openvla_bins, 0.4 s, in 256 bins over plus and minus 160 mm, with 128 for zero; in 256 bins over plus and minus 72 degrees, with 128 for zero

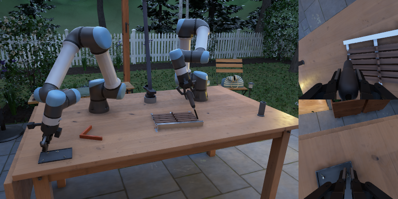R -502 229 1084, -34 86 38, -3 -41 91, 8. L 256 -27 1418, 36 90 27, -93 33 12, 34. Camera 612, 1 -95 -32

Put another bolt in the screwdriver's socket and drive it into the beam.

128 136 130 128 128 128 27 128 128 128 128 128 128 73
